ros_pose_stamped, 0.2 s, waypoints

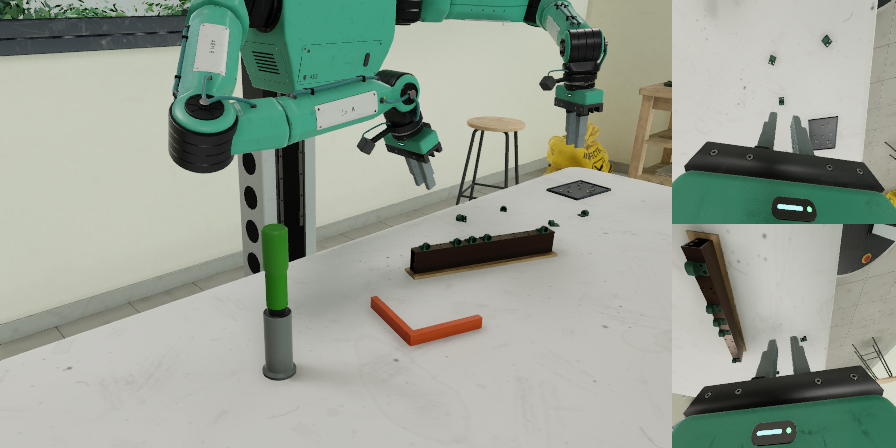R 407 -9 144, 3 44 -90, -100 8 0, 19. L 510 382 185, 4 8 -100, -90 45 0, 21. Base. Camera 1162 -896 500, -70 61 -36, 65 76 0
right_pose: {position: {x: 0.4066, y: -0.0089, z: 0.1441}, orientation: {x: -0.661, y: 0.715, z: 0.154, w: 0.165}}
right_gripper: {position: 0.0193}
left_pose: {position: {x: 0.5105, y: 0.3818, z: 0.1854}, orientation: {x: -0.526, y: 0.849, z: 0.024, w: 0.039}}
left_gripper: {position: 0.0210}
base: {forward: 0.0000, left: 0.0000, turn_left: 0.000}

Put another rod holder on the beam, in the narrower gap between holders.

right_pose: {position: {x: 0.3937, y: 0.0440, z: 0.1311}, orientation: {x: -0.670, y: 0.696, z: 0.179, w: 0.184}}
left_pose: {position: {x: 0.5058, y: 0.3990, z: 0.1749}, orientation: {x: -0.566, y: 0.824, z: 0.004, w: 0.004}}
base: {forward: -0.0001, left: 0.0002, turn_left: 0.001}
